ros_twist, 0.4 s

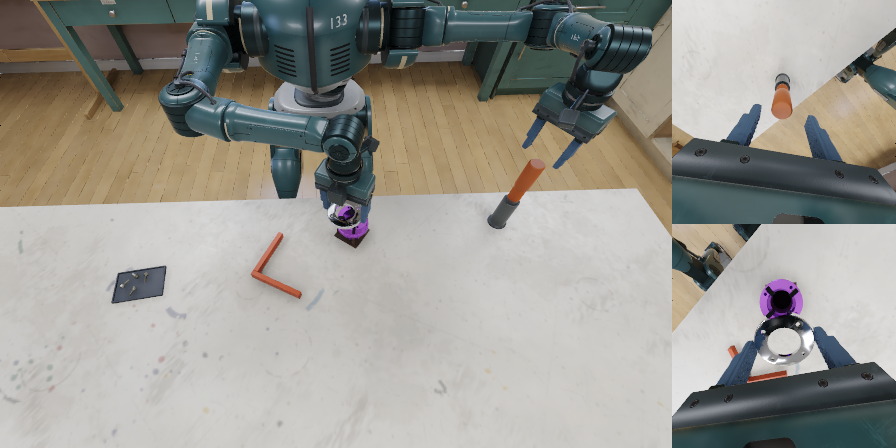R 457 66 149, -3 3 -100, 46 89 1, 79. L 400 472 254, -1 0 -100, -82 -58 1, 61. Base. Camera 882 43 724, -56 0 -83, 2 100 -1

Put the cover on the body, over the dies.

right_twist: {linear: {x: -0.067, y: 0.034, z: -0.093}, angular: {x: 0.07, y: 0.14, z: 0.00}}
right_gripper: {position: 0.069}
left_twist: {linear: {x: 0.000, y: 0.000, z: 0.000}, angular: {x: 0.00, y: 0.00, z: 0.00}}
left_gripper: {position: 0.061}
cmd_vel: {linear: {x: 0.000, y: 0.000}, angular: {z: 0.000}}
